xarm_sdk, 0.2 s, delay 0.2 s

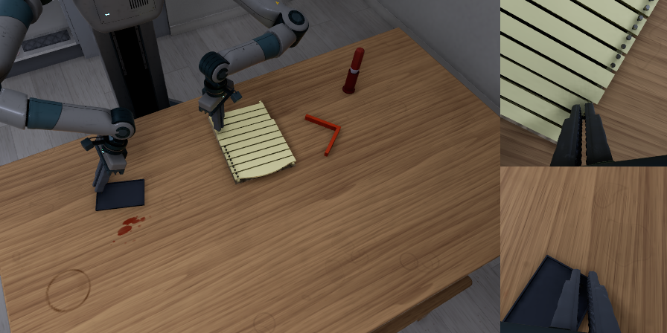R 552 -290 33, 2 -50 -87, -100 -4 0, 11. L 515 139 58, 0 1 -100, 51 -86 0, 6. Base. Camera 1363 -198 1133, -50 27 -82, 46 89 2
right.set_servo_cartesian([552.4, -290.5, 32.9, 180.0, -30.0, -87.5])
right.set_gripper_position(73)
left.set_servo_cartesian([514.7, 139.4, 58.1, -179.7, -0.1, 30.8])
left.set_gripper_position(41)
base.move(0.0, 0.0, 0.0)

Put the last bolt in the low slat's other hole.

right.set_servo_cartesian([552.4, -290.3, 33.0, 180.0, -30.0, -87.6])
left.set_servo_cartesian([515.4, 140.5, 55.8, -179.8, -0.1, 30.8])
left.set_gripper_position(23)
